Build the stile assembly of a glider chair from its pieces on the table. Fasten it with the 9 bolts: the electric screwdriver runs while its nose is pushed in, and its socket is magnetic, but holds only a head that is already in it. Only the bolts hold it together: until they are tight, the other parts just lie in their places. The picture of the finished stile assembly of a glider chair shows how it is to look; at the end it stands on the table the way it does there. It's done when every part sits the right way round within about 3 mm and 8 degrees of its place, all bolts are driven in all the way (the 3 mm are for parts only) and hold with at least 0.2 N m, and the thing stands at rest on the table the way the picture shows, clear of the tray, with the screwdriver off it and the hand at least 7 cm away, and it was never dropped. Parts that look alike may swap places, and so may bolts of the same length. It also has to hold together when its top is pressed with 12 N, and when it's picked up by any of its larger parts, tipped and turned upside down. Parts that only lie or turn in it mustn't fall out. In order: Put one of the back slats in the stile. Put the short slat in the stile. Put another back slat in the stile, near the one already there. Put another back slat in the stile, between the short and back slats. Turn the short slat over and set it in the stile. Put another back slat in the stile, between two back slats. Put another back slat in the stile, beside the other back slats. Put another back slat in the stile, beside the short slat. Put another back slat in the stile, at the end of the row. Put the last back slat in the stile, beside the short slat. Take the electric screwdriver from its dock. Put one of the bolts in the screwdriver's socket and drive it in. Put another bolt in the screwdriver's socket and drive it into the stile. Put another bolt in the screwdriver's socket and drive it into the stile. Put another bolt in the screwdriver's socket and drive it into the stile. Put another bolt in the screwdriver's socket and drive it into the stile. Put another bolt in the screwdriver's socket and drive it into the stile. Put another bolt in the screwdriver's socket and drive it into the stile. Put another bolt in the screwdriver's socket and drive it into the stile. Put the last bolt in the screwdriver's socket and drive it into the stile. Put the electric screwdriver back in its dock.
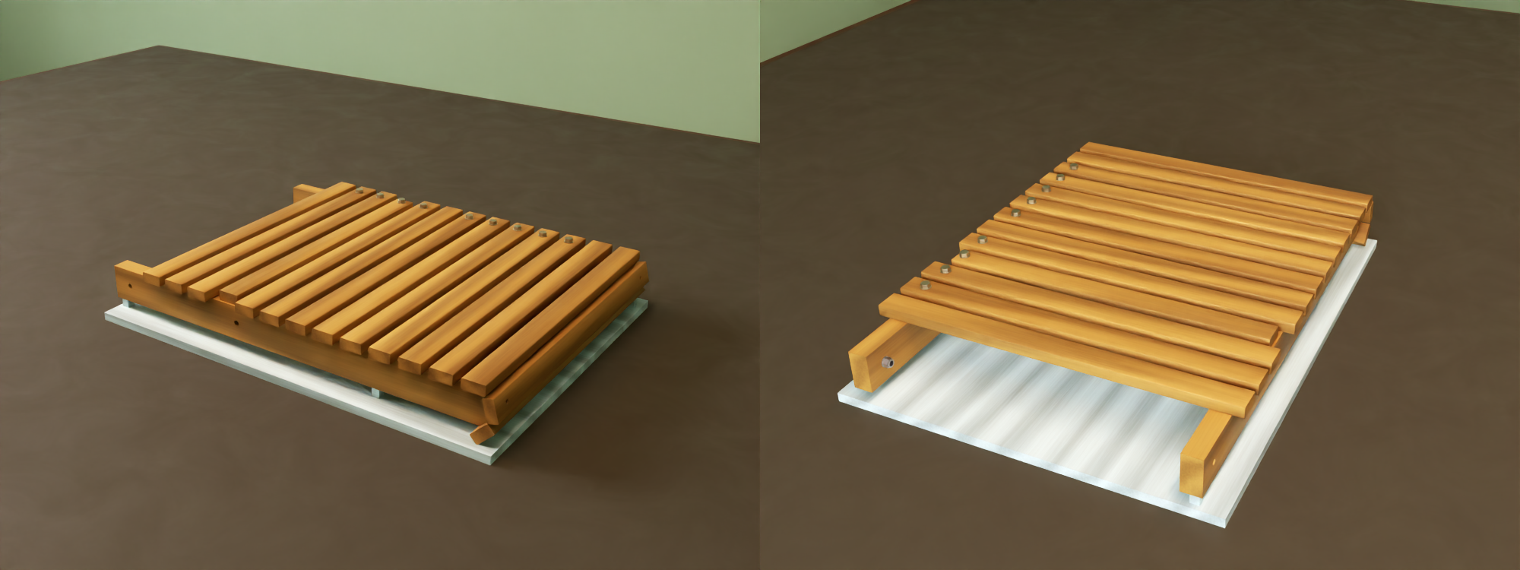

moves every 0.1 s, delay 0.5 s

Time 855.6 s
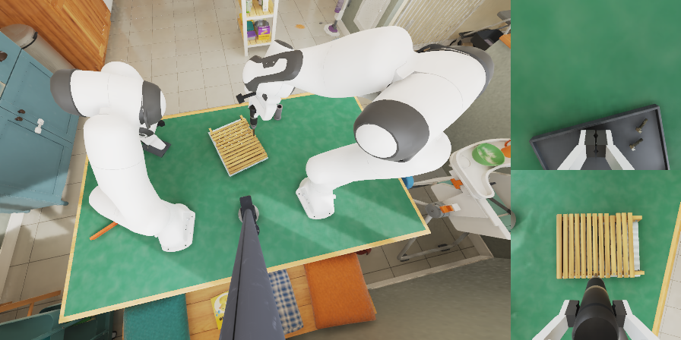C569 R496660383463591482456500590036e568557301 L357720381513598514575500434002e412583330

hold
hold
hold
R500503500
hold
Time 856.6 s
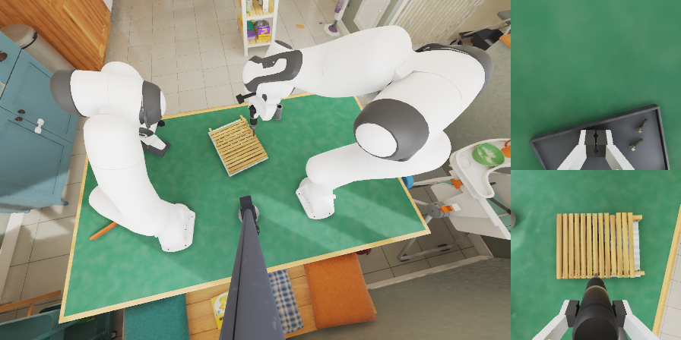C569 R496660383463591482456500590036e568557302 L357720381513598514575500434002e412583330

R500503500
hold
hold
R500503499
hold
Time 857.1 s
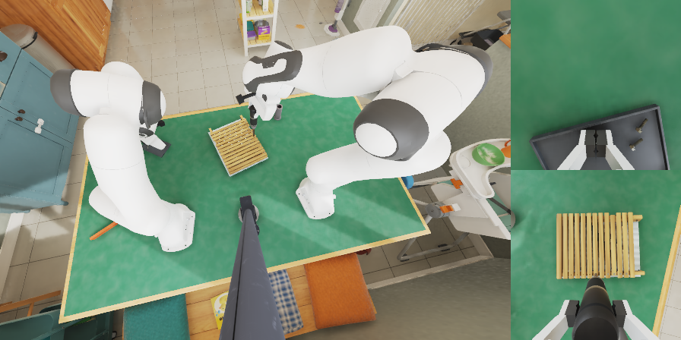C569 R496660383463591482456500590036e568557301 L357720381513598514575500434002e412583330

hold
R500503499
R500504499
hold
hold
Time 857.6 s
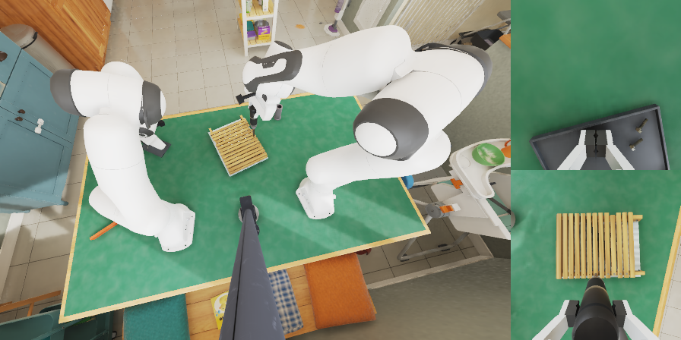C569 R496660383463591482456500590036e568557302 L357720381513598514575500434002e412583330

R501503500
hold
hold
hold
R500504499
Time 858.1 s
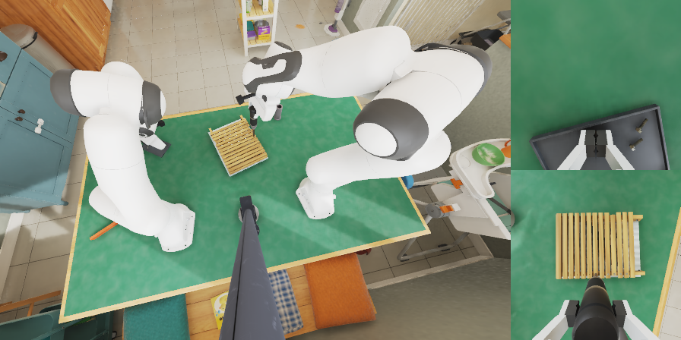C569 R496661383463591482456500590036e568557302 L357720381513598514575500434002e412583330

hold
hold
hold
hold
R500504500
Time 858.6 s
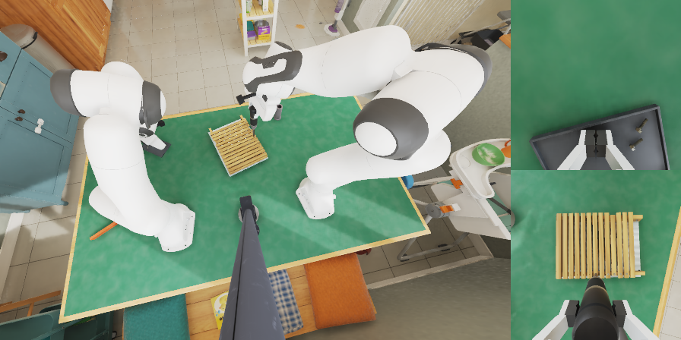C569 R496661383463591482456500590036e568557302 L357720381513598514575500434002e412583330

hold
hold
hold
hold
hold
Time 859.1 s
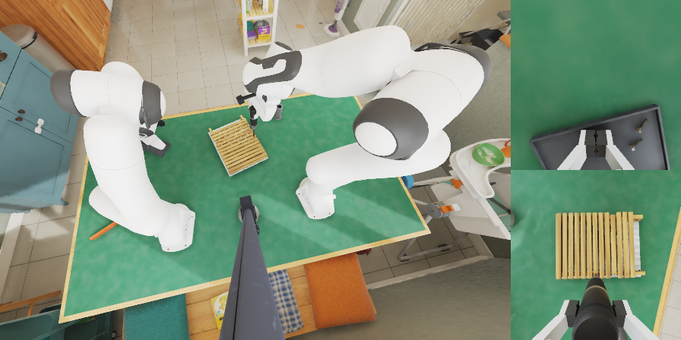C569 R496661383463591482456500590036e568557302 L357720381513598514575500434002e412583330

hold
R500504499
hold
hold
hold
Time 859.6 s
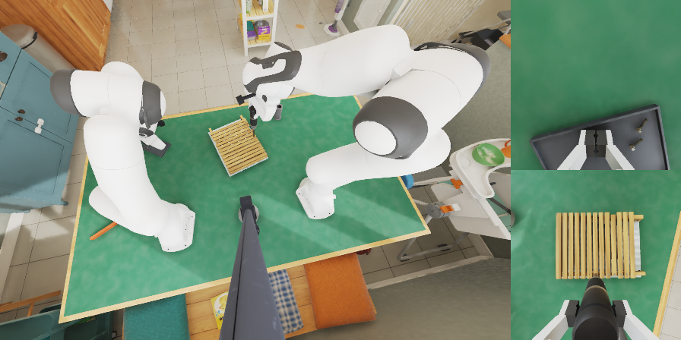C569 R496661383463591482456500590036e567557302 L357720381513598514575500434002e412583330

R501501500
R501499500
R500498499
R500498499
hold
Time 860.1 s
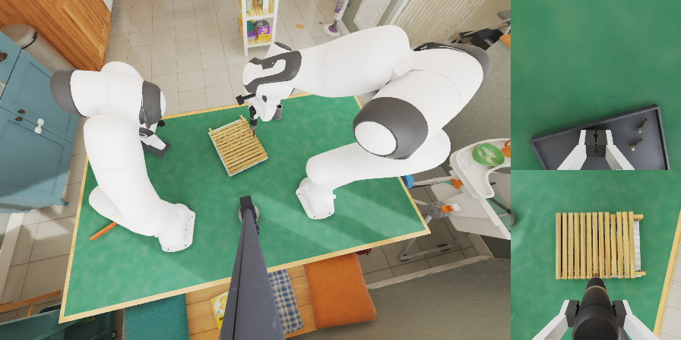C569 R496661383463591482456500590036e567557302 L357720381513598514575500434002e412583330

R500501500
R500504500
R501506500
R501506500
R500506500
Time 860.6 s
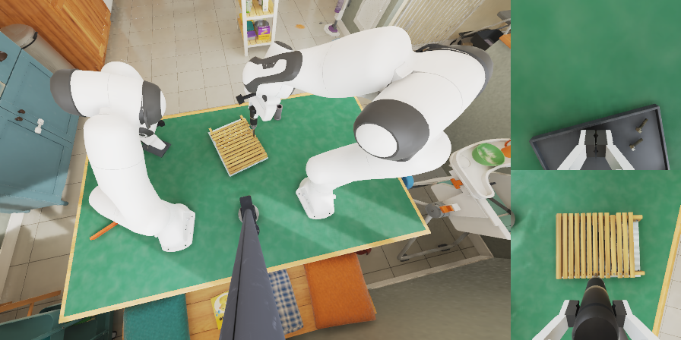C569 R496660383463591482456500590036e568557301 L357720381513598514575500434002e412583330

hold
R500504499500500500500
R501501499500498500500
R500499499500497500500
R500498499500497500500
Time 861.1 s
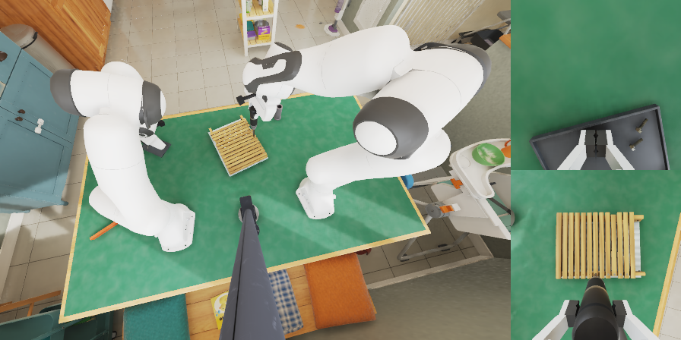C569 R496661383463591482456500590036e568557302 L357720381513598514575500434002e412583330

R500498499
R500499500500499500500
hold
hold
hold
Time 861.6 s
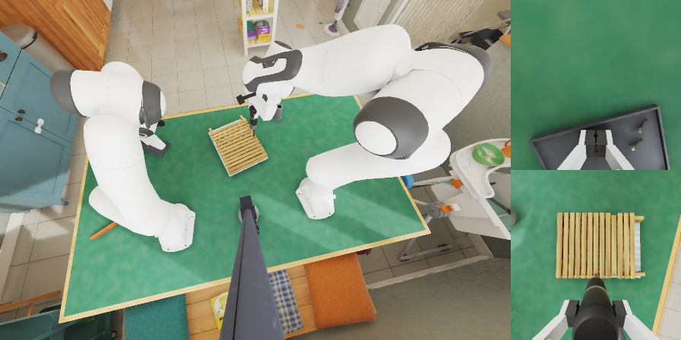C569 R496660383464591481453500588036e568557302 L357720381513598514575500434002e412583330

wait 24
R500498500
R500497500
R500496500
R500495500
hold
hold
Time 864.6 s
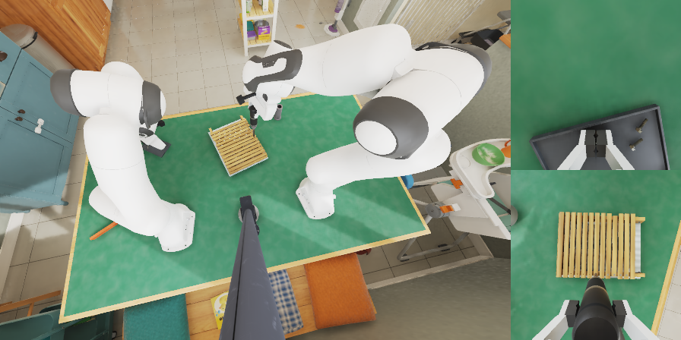C569 R496660383464591480452500588036e568557302 L357720381513598514575500434002e412583330

hold
hold
hold
hold
hold
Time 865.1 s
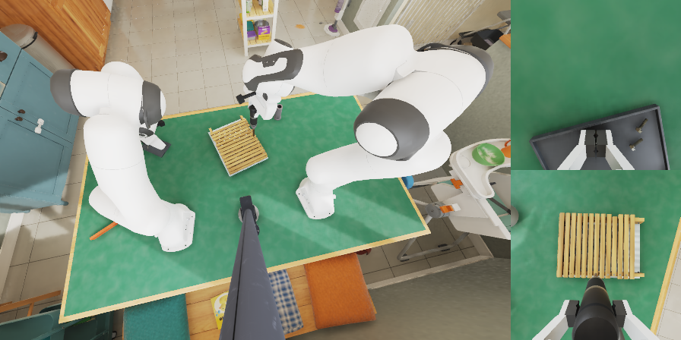C569 R496659383464591480452500588036e568557302 L357720381513598514575500434002e412583330

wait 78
L500497500
L500490500
L501483500
L504479500499499499500
L509479502498498498500
L519484504495495496500
L529489505493492494500
L538492507491489492500e513497492
L542493508489488491500
L544494508488488491500
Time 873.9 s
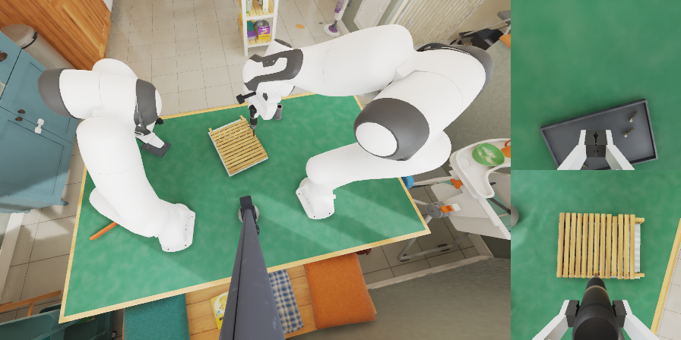C569 R496659383464591480452500588036e568557302 L359712381514598514576499435002e412577324

L543493508488488491500
L545493509488489491500
L545493509488489491500e510503500
L545494508487489492500
L544495508487488493500
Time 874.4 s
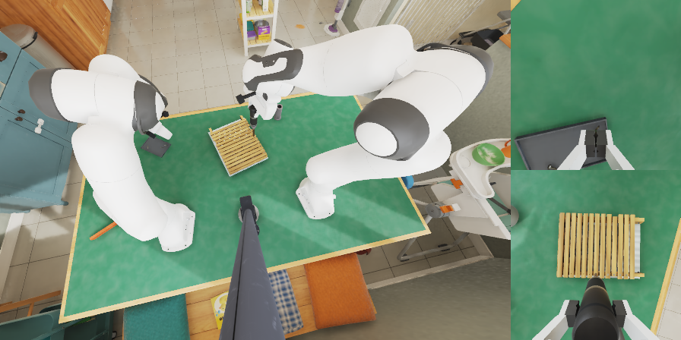C569 R496659383464591480452500588036e568557302 L376707385525597502585479451002e417575319

L544494508487489493500
L544493508486489493500
L544493508485490493500e509508506
L544494509485490494500
L544494509485490494500
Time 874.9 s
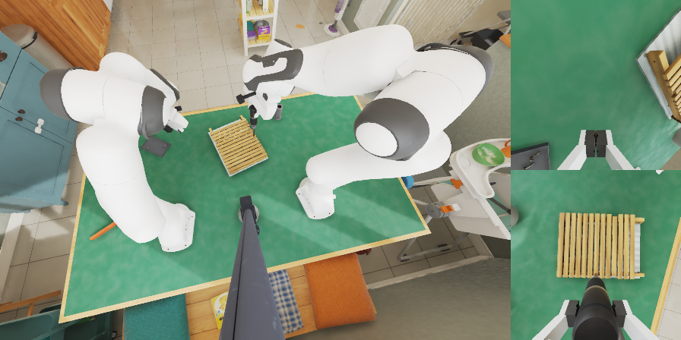C569 R496659383464591480452500588036e568557302 L400704389540591487588458478002e422576319

L543493509485490495500
L544492509484491495500e508512509
L545492509484492495500
L544493508483492496500
L544493508483492496500
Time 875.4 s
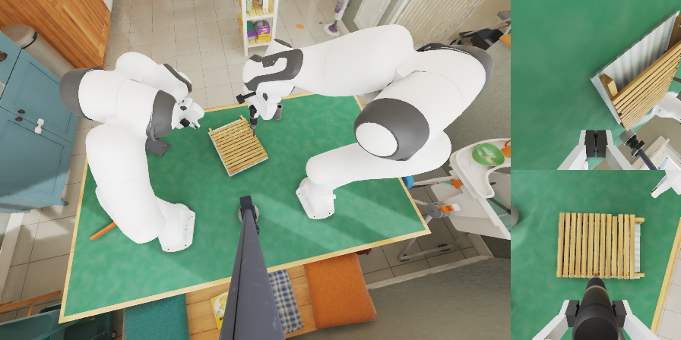C569 R496659383464591480452500588036e568557302 L424700393553580473584447509002e426580322

L544494508483492496500e508517511
R501496500 L544493508483493496500
R501488500 L544493508482494497500
R500479501 L544493509482494497500
R500472502500499500500 L544494508482494498500
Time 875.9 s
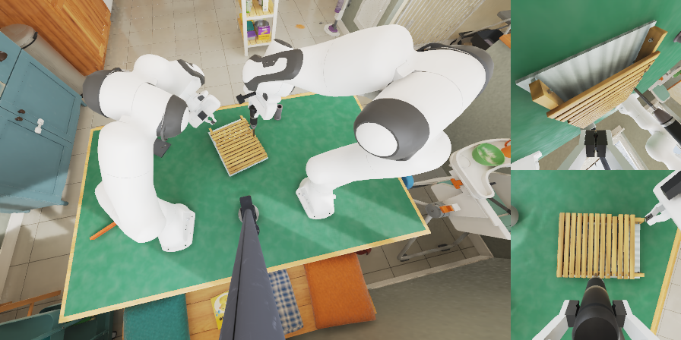C569 R496659383464591480452500588036e568557302 L448696397564566460577449539002e430587327

R503469506500497500500 L543493508482495498500
R505467515501494500500 L543492509482495498500e505525512
R508466524500490499500 L543493509482496498500
R510463533500487500500 L543493508482497498500
R512463537500485500500 L539493508483497498500
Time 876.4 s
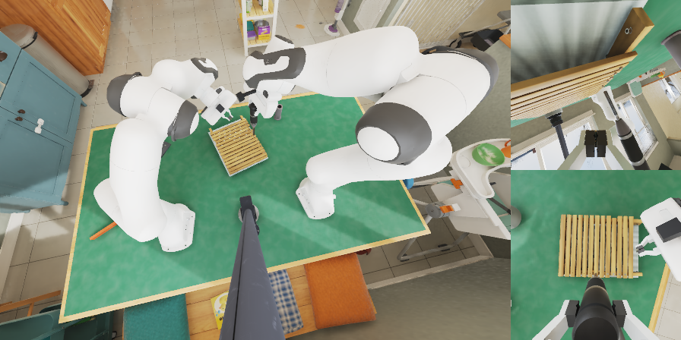C569 R496654383464591480452500588036e569557298 L472692401572548449569464563002e433596333

R512465537500486500500 L532494508486497499500
R510474532499488500500 L525496507489497499500
R507490524499491501500 L518497505492498499500
R504505516500494501500 L510499504495498499500
R501511507500497500500
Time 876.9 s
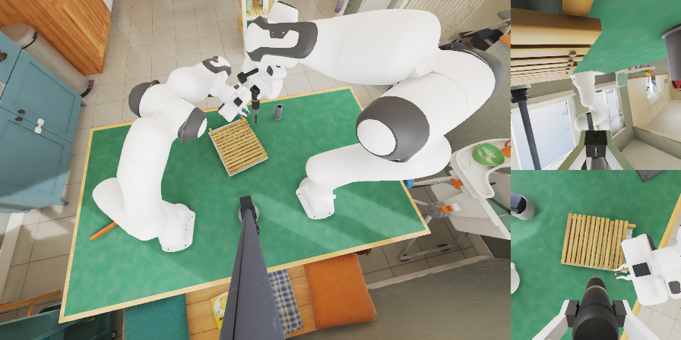C569 R500635394468592475438499578036e569557305 L495688405575528440565488575002e435610339

R500510501
R500505499
L500499501
hold
hold
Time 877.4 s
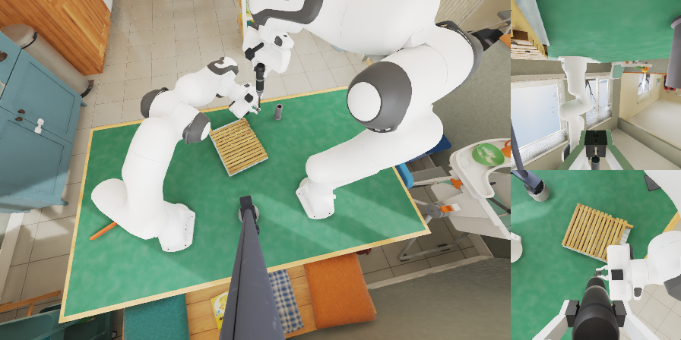C569 R504629406473591470425499566036e568557316 L505686407577518439562500578002e435617342

hold
hold
hold
hold
hold
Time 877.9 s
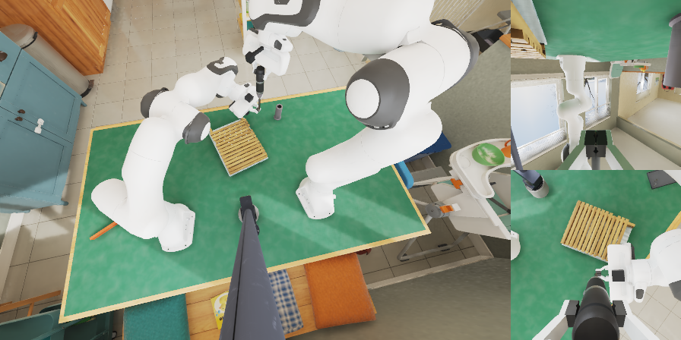C569 R504631406473591469425500566036e568557317 L505686408577518439562500579002e435616342

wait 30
R500500501
R500502501
R500503501
R500503500
R500503500
R500503500
R500503501
hold
R500503500
R500504500
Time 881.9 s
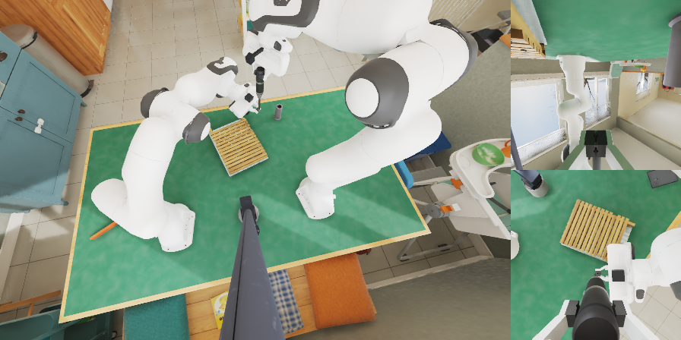C569 R504633407473591469425500566036e568557317 L505686408577518439562500579002e435617342

R500504500
R500505500
hold
R500503500
hold
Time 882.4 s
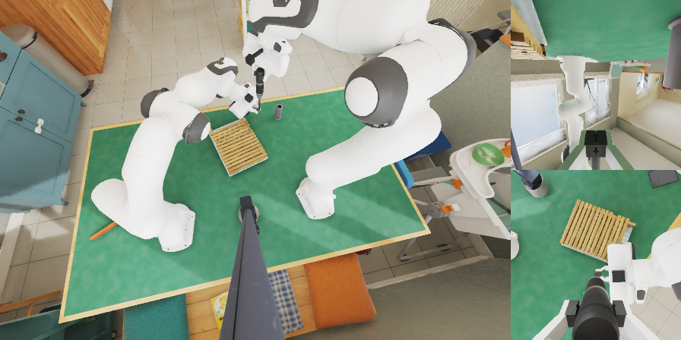C569 R504634407473591469425500566036e568558318 L505687408577518439562500579002e435617342

L501498499
R500501500502501501500
R500499500500500500500 L500500500500500500500
hold
hold
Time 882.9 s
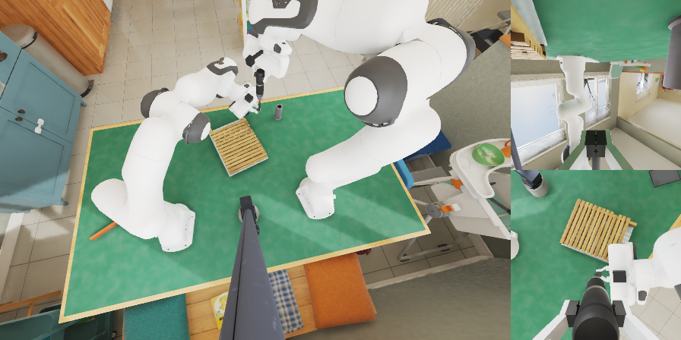C569 R504635407474591468425501566036e568558318 L505687408577518439562500579000e434617342

hold
hold
hold
R500498501 L500499500500500500510
R500496501
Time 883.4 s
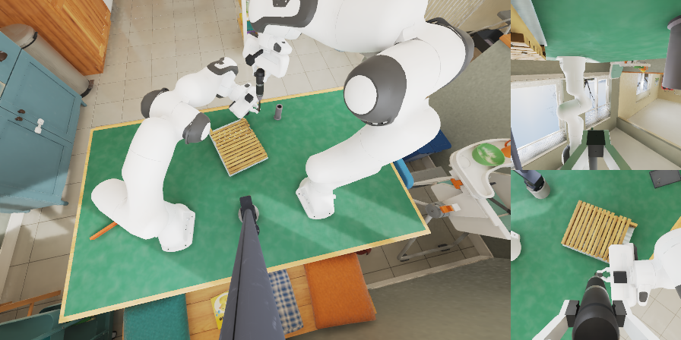C569 R504635406474591467425502566036e568558319 L505687408577519439562500579000e435617342

R500493500
R500490500
R500487500
R500487500
R500490500 L499501500
R500494500
